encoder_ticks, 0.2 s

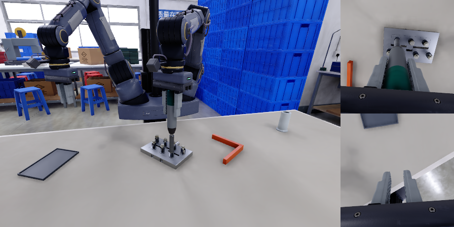R joints 2 3 -24 111 -20 60 13, 332 -400 174, 0 -1 -100, -50 -87 1, 20. L joints -33 56 -7 56 -12 78 -19, 556 -43 181, 1 -1 -100, -78 -63 0, 30. Torso joints 449. Base. Camera 1046 -164 369, -91 22 -36, 23 97 0
2073,2079,1772,3306,1823,2726,2194,20,1674,2687,1973,2687,1909,2932,1831,30,449,0,0,2048

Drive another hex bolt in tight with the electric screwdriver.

2073,2079,1772,3305,1823,2727,2194,20,1674,2688,1973,2693,1907,2926,1832,0,449,0,0,2048
